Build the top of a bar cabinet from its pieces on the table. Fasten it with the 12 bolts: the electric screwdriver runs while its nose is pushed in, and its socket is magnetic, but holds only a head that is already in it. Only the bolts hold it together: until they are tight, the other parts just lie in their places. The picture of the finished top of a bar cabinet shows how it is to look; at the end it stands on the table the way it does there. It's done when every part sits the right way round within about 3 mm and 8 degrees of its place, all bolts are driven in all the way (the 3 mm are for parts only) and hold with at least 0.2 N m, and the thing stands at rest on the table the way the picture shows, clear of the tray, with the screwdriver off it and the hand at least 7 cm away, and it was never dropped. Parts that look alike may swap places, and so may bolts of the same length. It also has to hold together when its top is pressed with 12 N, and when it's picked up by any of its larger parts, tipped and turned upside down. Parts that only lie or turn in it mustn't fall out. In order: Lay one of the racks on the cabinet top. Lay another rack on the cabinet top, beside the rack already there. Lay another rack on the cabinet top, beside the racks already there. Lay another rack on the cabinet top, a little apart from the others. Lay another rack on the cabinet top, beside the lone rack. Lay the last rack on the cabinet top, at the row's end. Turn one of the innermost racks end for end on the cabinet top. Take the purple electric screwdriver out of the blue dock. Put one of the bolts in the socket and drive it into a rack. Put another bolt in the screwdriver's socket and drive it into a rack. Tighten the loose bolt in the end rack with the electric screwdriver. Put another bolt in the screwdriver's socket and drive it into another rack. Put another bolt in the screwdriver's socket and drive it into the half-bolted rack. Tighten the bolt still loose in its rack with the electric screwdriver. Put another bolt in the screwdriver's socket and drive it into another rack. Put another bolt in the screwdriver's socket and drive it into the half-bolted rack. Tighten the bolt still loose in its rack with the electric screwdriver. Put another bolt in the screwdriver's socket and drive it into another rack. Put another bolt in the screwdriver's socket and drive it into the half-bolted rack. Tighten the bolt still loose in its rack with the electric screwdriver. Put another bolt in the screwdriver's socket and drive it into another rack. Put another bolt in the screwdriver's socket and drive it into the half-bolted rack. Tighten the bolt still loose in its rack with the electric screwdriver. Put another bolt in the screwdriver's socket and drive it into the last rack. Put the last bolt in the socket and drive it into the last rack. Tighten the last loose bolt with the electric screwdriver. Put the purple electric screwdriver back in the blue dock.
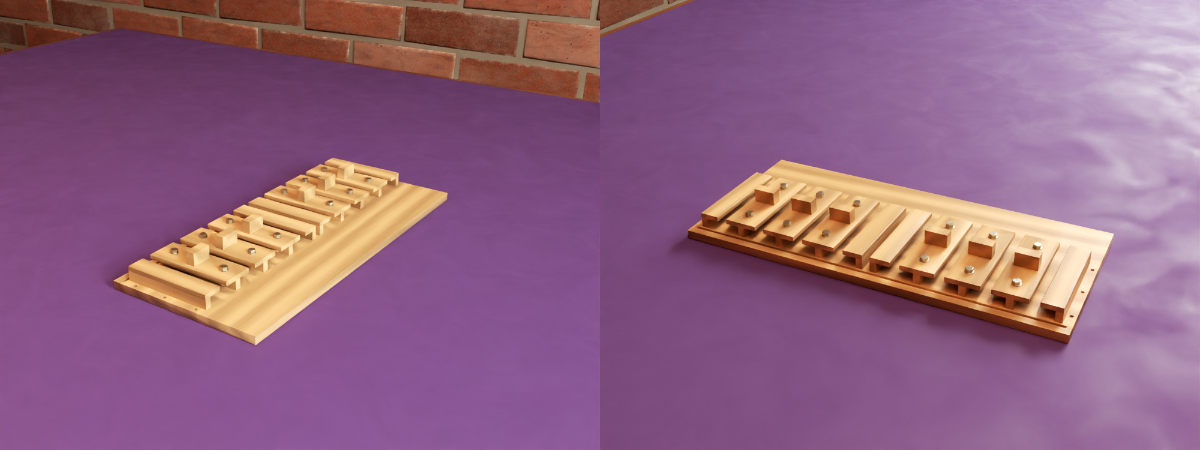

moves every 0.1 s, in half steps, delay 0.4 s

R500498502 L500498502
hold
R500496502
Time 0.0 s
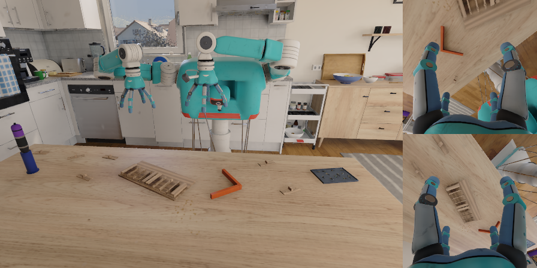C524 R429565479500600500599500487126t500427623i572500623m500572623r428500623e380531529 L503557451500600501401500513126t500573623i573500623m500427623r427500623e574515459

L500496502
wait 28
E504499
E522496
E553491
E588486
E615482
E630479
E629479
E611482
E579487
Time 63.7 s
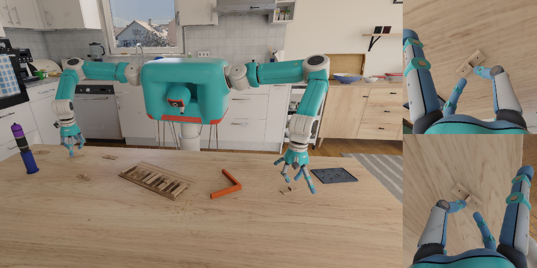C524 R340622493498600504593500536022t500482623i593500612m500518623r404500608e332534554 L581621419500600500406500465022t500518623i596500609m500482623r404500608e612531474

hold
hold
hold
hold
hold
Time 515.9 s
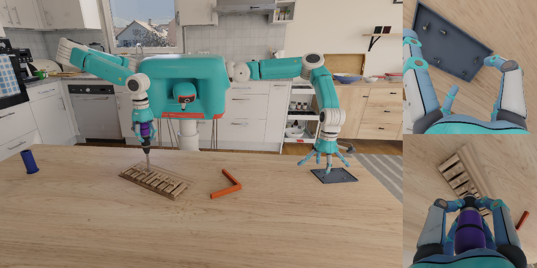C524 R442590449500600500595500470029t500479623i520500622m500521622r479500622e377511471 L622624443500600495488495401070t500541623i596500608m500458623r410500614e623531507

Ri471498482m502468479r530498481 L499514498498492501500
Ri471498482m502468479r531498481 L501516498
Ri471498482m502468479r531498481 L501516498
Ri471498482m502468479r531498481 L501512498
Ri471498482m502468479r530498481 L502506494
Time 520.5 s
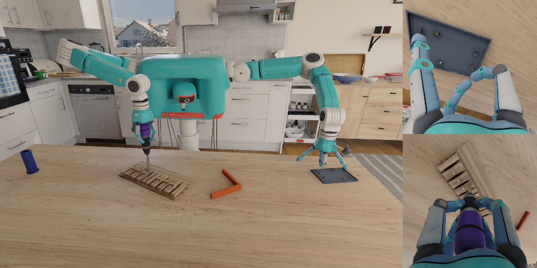C524 R442591449500600500595500470029t500479623i520500622m500521622r479500622e378511470 L622624446500600500461500408006t500512610i591500613m500493609r410500614e623530507

Ri471498482m501468479r530498481
Ri471498482m501468479r530498481
Ri471498482m501468479r531498481
Ri471498482m501468479r531498480
Ri471498482m501468479r531498480
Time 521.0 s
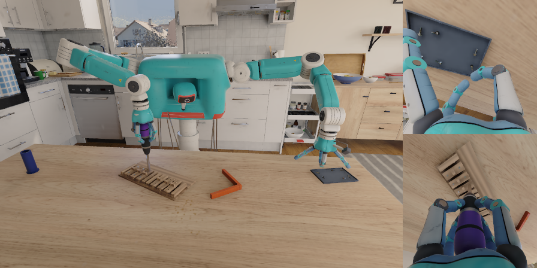C524 R442591449500600500595500470029t500479623i520500622m500521622r479500622e378511470 L622623446500600500461500408009t500511611i596500608m500489611r403500608e623530507

Ri471498482m501468479r531498480
Ri471498482m501468479r530498481
Ri471498482m501468479r530498481
Ri471498482m501468479r531498480
Ri471498482m501468479r531498480
R499502502i471498482m501468479r531498480
R499504502i471498482m501468479r531498480
R499506502i471498482m501468479r530498480
Ri471498482m501468479r530498480
R499504502i471498482m501468479r530498481
Ri471498482m501468479r530498481
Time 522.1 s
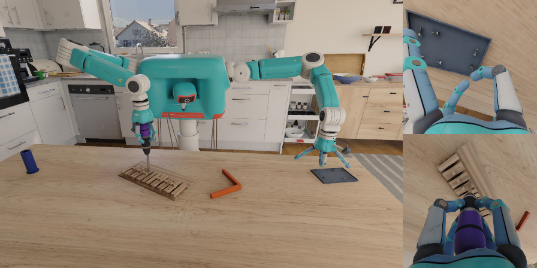C524 R442591449500600500595500470029t500479623i520500622m500521622r479500622e378512470 L622623446500600500461500408009t500511611i596500608m500489611r403500608e623530507

R499504502i471498482m501468479r530498481
Ri471498482m501468479r530498481
R499504502i471498482m501468479r530498481
Ri471498482m501468479r530498481
R499504502i471498482m501468479r530498481
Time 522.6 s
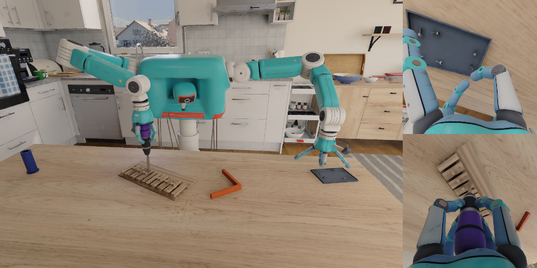C524 R442591449500600500595500470029t500479623i520500622m500521622r479500622e378512470 L622623446500600500461500408009t500511611i596500608m500489611r403500608e623530507

Ri471498482m501468479r530498481
Ri471498482m501468479r530498481
R499504502i471498482m501468479r530498481
Ri471498482m501468479r530498481
Ri471498482m501468479r530498481
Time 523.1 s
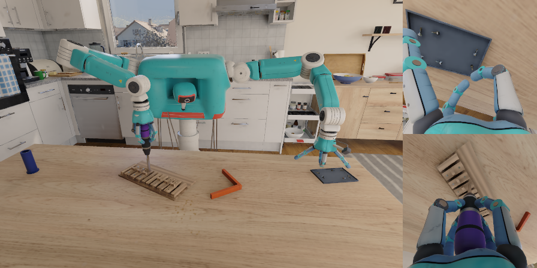C524 R442592449500600500595500470029t500479623i520500622m500521622r479500622e378512470 L622623446500600500461500408009t500511611i596500608m500489611r403500608e623530507

Ri471498482m501468479r530498481
Ri471498482m501468479r530498481
Ri471498482m501468479r530498481
Ri471498482m501468479r530498481
Ri471498482m501468479r530498481
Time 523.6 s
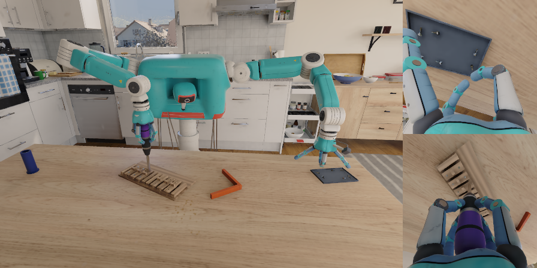C524 R442592449500600500595500470029t500479623i520500622m500521622r479500622e378512470 L622623446500600500461500408009t500511611i596500608m500489611r403500608e623530507

Ri471498482m501468479r530498481
Ri471498482m501468479r530498481
Ri471498482m501468479r530498481
Ri471498482m501468479r530498481
Ri471498482m501468479r530498481
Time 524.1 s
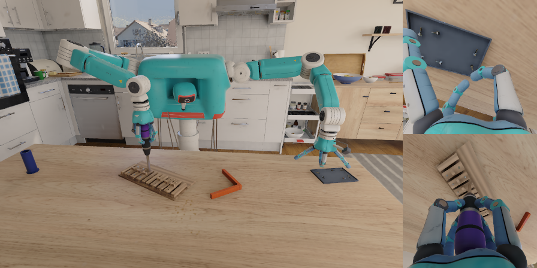C524 R442592449500600500595500470029t500479623i520500622m500521622r479500622e378512470 L622623446500600500461500408009t500511611i596500608m500489611r403500608e623530507

Ri471498482m501468479r530498481
Ri471498482m501468479r530498481
Ri471498482m501468479r530498481
Ri471498482m501468479r530498481
Ri471498482m501468479r530498481
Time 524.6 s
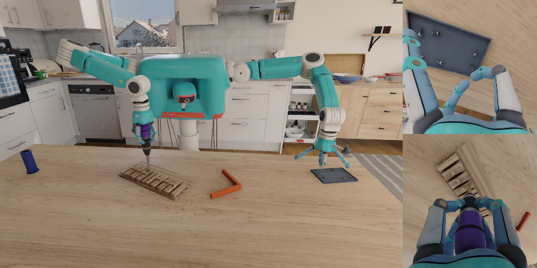C524 R442592449500600500595500470029t500479623i520500622m500521622r479500622e378512470 L622623446500600500461500408009t500511611i596500608m500489611r403500608e623530507

Ri471498482m501468479r530498481
Ri471498482m501468479r530498481
Ri471498482m501468479r530498481
Ri471498482m501468479r530498481
Ri471498482m501468479r530498481
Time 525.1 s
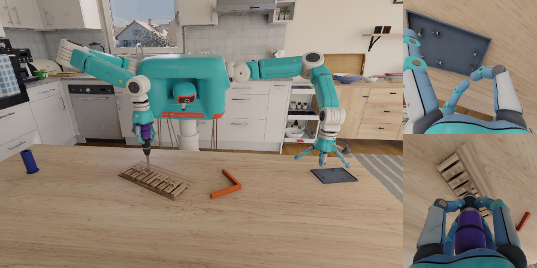C524 R442592449500600500595500470029t500479623i520500622m500521622r479500622e378512470 L622623446500600500461500408009t500511611i596500608m500489611r403500608e623530507

Ri471498482m501468479r530498481
Ri471498482m501468479r530498481
Ri471498482m501468479r530498481
R499502502500498500500i471498482m501468479r530498481
R499500502500496500500i471498482m501468479r530498481
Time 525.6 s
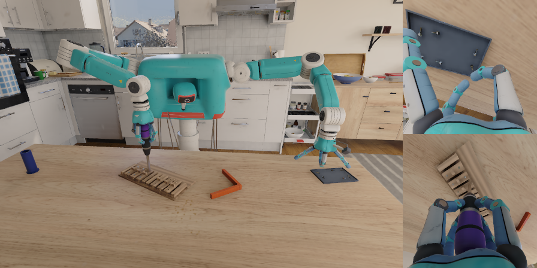C524 R442592449500600500595500470029t500479623i520500622m500521622r479500622e378512470 L622623446500600500461500408009t500511611i596500608m500489611r403500608e623530507

R499498502500494500500i471498482m501468479r530498481
R495496503499494498500i471498482m501468479r530498481
R488494505498494493500i471498482m501468479r530498481
R479496508496496486500i471498482m501468479r530498481
R467498511492498479500i471498482m501468479r530498481
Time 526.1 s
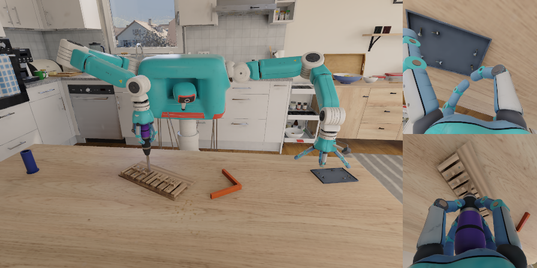C524 R442592449500600500596500471029t500479623i520500622m500521622r479500622e378512470 L622623446500600500461500408009t500511611i596500608m500489611r403500608e623530507

R460500515491498472500i471498482m501468479r530498481
R458504515490500470500i471498482m501468479r530498481
R459506513490500470500i471498482m501468479r530498481
R458508515490500470500i471498482m501468479r530498481
R458512515490500470500i471498482m501468479r530498481
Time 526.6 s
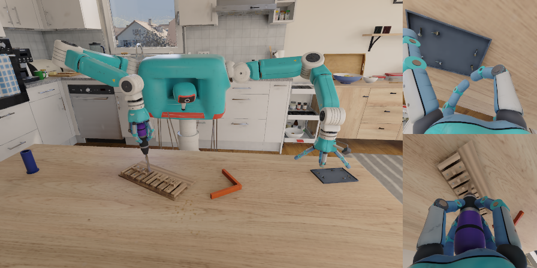C524 R438591450509599496596490475029t500479623i520500622m500521622r479500622e369513475 L622624446500600500461500408009t500511611i596500608m500489611r403500608e623530507

R461514513490500470500i471498482m501468479r530498481
R467514511491500472500i471498482m501468479r530498481
R476512510494500479500i471498482m501468479r530498481
R484508506496500486500i471498482m501468479r530498481
R493502502498500493500i471498482m501468479r530498481
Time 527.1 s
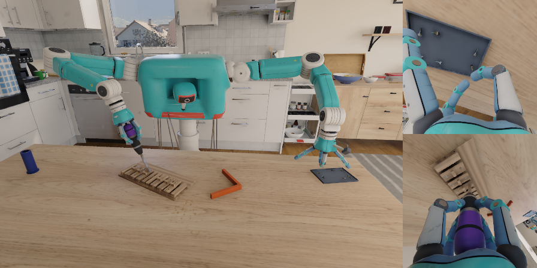C524 R427593453536592488590462478029t500479623i520500622m500521622r479500622e347519491 L622623446500600500461500408009t500511611i596500608m500489611r403500608e623530507

Ri471498482m501468479r530498481
Ri471498482m501468479r530498481
Ri471498482m501468479r530498481
Ri471498482m501468479r530498481
Ri471498482m501468479r530498481
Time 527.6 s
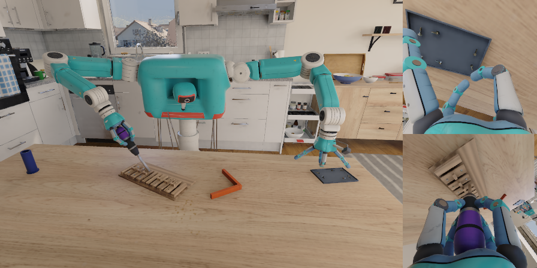C524 R421596455551584483582446480029t500479623i520500622m500521622r479500622e339524503 L622623446500600500461500408009t500511611i596500608m500489611r403500608e623530507

Ri471498482m501468479r530498481
Ri471498482m501468479r530498481
Ri471498482m501468479r530498481
Ri471498482m501468479r530498481
Ri471498482m501468479r530498481
